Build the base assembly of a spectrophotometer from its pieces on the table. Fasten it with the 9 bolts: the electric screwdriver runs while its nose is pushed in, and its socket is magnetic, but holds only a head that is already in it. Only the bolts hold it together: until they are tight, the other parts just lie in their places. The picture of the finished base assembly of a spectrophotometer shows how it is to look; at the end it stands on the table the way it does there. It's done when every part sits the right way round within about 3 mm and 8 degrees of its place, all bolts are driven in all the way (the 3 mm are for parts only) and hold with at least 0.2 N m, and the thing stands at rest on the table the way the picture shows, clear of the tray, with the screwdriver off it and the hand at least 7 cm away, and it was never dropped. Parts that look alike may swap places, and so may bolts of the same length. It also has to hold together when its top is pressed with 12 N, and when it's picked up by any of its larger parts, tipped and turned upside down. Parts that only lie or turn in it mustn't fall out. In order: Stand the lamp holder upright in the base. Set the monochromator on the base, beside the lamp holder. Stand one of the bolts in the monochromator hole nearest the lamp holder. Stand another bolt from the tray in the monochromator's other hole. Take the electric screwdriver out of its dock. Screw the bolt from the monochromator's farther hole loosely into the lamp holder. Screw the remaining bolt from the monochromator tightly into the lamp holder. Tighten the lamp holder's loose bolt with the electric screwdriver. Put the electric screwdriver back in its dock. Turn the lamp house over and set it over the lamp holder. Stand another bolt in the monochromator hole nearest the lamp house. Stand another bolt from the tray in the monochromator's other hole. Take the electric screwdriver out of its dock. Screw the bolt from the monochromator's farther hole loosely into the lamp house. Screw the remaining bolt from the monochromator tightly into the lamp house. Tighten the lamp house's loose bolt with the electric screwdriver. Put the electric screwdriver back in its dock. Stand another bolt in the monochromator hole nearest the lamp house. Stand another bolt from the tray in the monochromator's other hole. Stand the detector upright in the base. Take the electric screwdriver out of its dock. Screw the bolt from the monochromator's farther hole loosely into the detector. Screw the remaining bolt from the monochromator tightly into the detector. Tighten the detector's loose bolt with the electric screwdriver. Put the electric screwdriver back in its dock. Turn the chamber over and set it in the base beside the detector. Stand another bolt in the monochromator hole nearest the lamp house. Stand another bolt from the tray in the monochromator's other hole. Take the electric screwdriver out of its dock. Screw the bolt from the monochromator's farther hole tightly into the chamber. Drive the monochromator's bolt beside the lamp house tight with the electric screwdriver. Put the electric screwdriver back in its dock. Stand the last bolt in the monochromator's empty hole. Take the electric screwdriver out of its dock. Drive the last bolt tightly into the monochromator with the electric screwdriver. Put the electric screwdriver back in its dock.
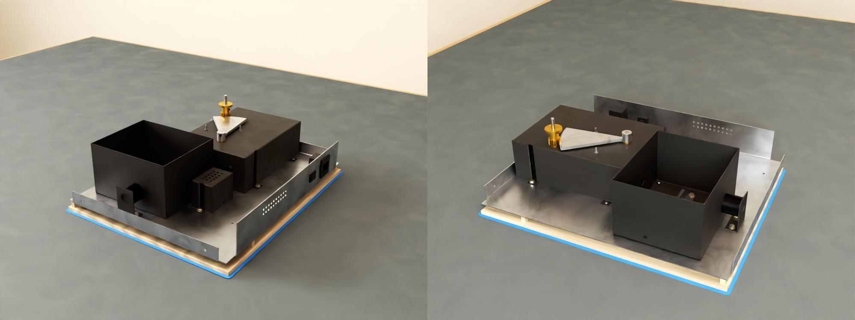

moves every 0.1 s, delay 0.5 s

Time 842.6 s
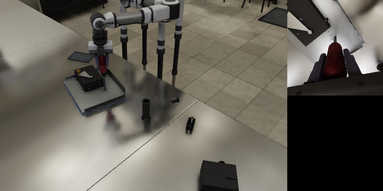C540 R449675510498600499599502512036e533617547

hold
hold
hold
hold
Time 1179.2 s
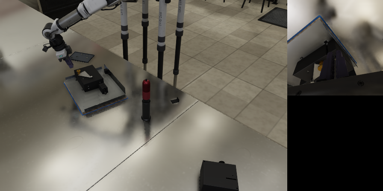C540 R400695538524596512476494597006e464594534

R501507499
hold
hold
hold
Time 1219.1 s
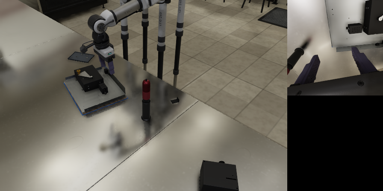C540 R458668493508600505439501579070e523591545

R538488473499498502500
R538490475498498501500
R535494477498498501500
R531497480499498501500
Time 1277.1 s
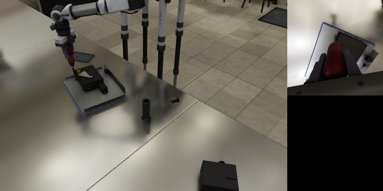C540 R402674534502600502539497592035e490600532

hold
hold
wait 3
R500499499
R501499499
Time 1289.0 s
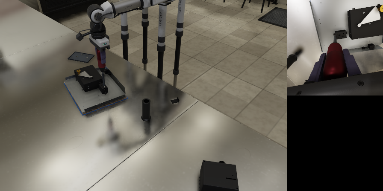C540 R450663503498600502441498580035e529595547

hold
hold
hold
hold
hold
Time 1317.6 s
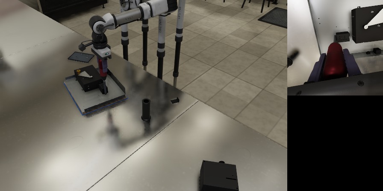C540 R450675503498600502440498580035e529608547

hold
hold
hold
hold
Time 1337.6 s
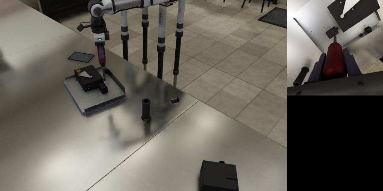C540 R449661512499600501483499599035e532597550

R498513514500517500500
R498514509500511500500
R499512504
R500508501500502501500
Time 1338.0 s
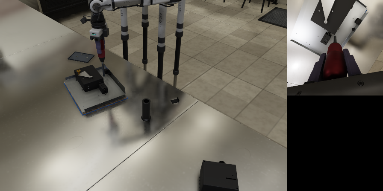C540 R447660523498600500529501596035e534599551

hold
R500500500500500500500
hold
hold
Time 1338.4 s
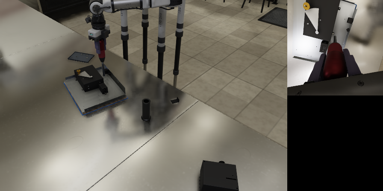C540 R446665529498600500553501585035e535602550

hold
hold
hold
hold
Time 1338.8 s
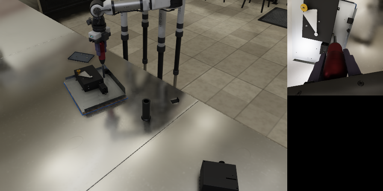C540 R446667529498600500555502584035e535604550

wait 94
R499500500
R498502499
R497506498
R496510498
R496510499
R497507499
R498504499
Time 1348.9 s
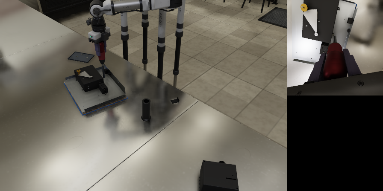C540 R446668529498600499555502584035e535604550

R499502499
hold
hold
hold
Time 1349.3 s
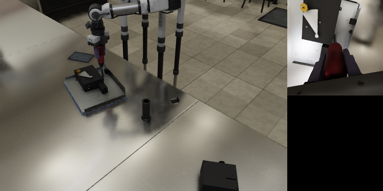C540 R444672528498600500555502584035e533606548

hold
hold
hold
hold
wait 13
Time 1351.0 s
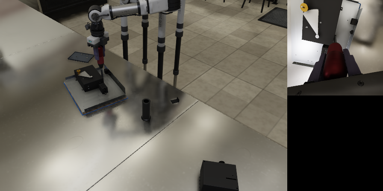C540 R444673528498600500555502584035e533606548

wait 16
R500499500499500500500
hold
R500499501
hold
hold
hold
hold
hold
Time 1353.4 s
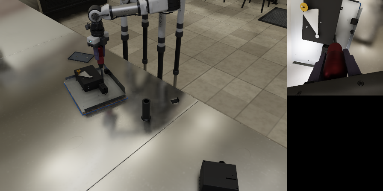C540 R444673528498600499555502584035e533606548

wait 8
R500501500
R500503500
R500505500e501508500
R500505500
R500498500
hold
hold
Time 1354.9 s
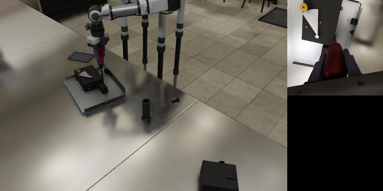C540 R444673528498600499555502584035e533606548

hold
hold
hold
hold
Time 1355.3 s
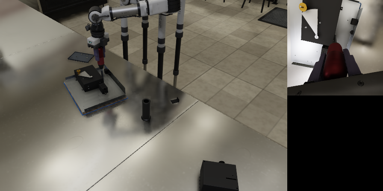C540 R444674528498600499555502584035e533608548

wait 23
R500500500
hold
R500500500
hold
hold
hold
hold
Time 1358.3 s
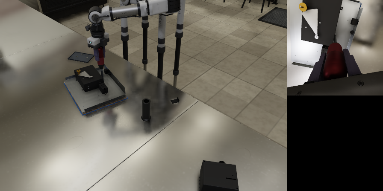C540 R444675528498600499555502584035e533608548

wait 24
R500499499
R500498499
R500496500
R500494500
R500491500
R500489500
R500488500
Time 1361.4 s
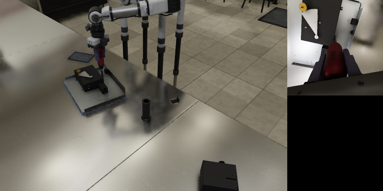C540 R444675528498600499555502584035e533608548

R500488500
R500489501
R500492500
R499495500
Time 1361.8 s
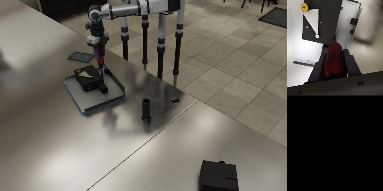C540 R444672528498600499555502584035e533607548

hold
hold
R500499500
hold
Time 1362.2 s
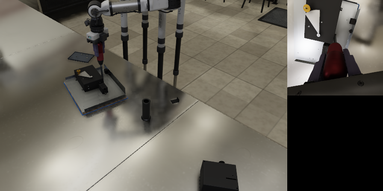C540 R444668528498600499555502584035e533605548

hold
hold
hold
hold
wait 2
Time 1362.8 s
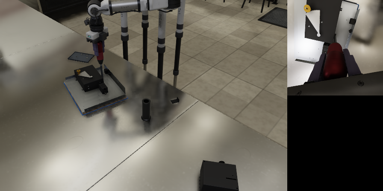C540 R444667528498600499555502584035e533604548

hold
hold
hold
hold
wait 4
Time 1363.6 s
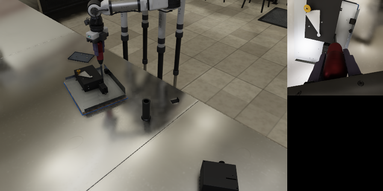C540 R444667528498600499555502584035e533604548

hold
hold
hold
hold
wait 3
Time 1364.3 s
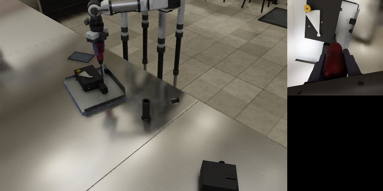C540 R444667528498600499555502584035e533604548

hold
hold
hold
hold
hold
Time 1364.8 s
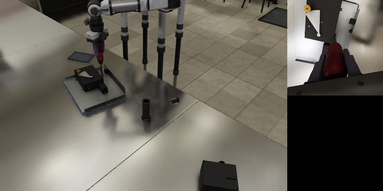C540 R444667528498600499555502584035e533604548

hold
hold
hold
hold
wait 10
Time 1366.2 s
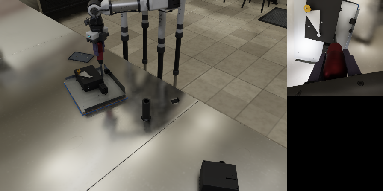C540 R444667528498600499555502584035e533604548

hold
R500497500
R501494500
R502487499499499501500
R501482498500496500500
R499481494500491500500
R498483489500486500500
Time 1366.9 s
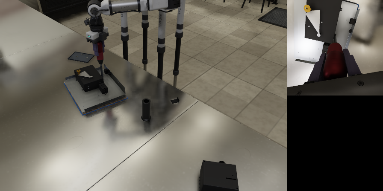C540 R444667528498600499555502584035e533604548

R497491484500481499500
R496501482500478499500
R496508481499478499500
R497509483499481500500
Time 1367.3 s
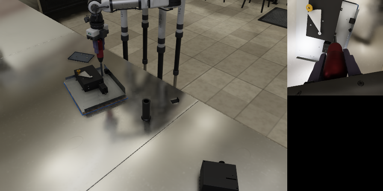C540 R444663528498600498553503585035e533602549

R499507488500486500500
R500505494500492500500
R499501497
R500499499500499500500
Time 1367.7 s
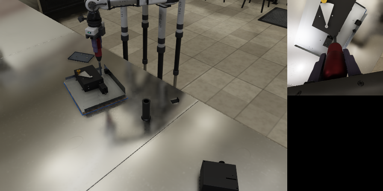C540 R443659521499600499528501596035e530598548

R500499500
hold
hold
hold
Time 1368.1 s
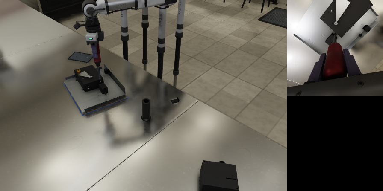C540 R442662516500600498507502600035e528599546

hold
hold
hold
hold
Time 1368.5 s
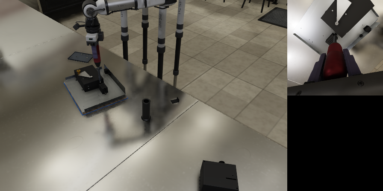C540 R442663516500600498505502600035e527599546

hold
hold
hold
hold
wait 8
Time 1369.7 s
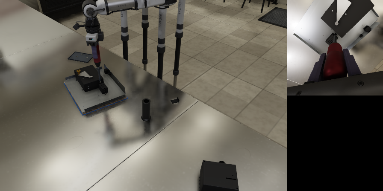C540 R442663516500600498505502600035e527599546

hold
hold
hold
hold
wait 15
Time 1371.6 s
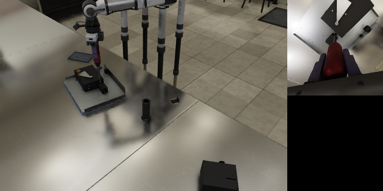C540 R442663516500600498505502600035e527599546

hold
hold
hold
hold
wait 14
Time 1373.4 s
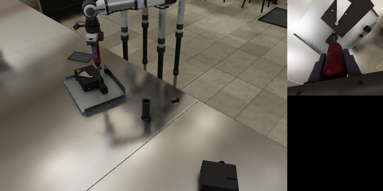C540 R442663516500600498505502600035e527599546

hold
hold
hold
hold
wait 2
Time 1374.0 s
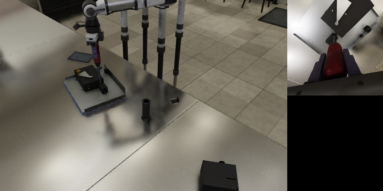C540 R442663516500600498505502600035e527599546

hold
hold
hold
hold
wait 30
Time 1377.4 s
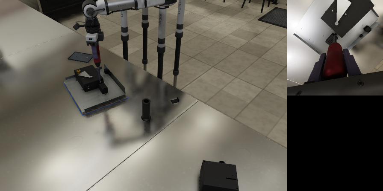C540 R442663516500600498505502600035e527599546

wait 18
R500499501500500499500
R499499503
R499499503501500499500
hold
hold
hold
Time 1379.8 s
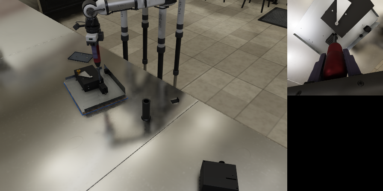C540 R442663516500600498505502600035e527599546

hold
hold
hold
hold
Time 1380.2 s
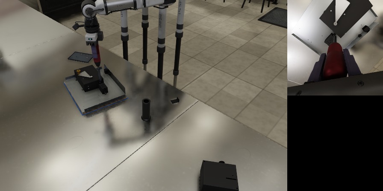C540 R442663516502600499505501600035e526599546

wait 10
R499499500
hold
hold
hold
hold
hold
